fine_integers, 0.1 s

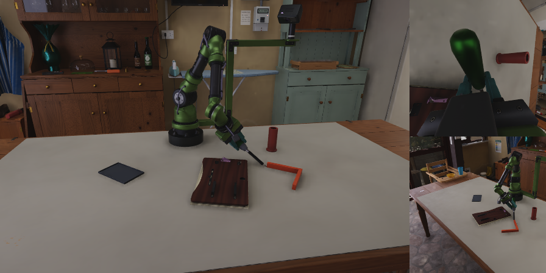R 239 202 69, -36 55 -75, -22 73 64, 33. Camera 1257 -93 507, -92 14 -36, 15 99 0
23944,20155,6932,4822,-26672,-9416,3273

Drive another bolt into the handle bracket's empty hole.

23751,20433,6958,3889,-26489,-9993,0
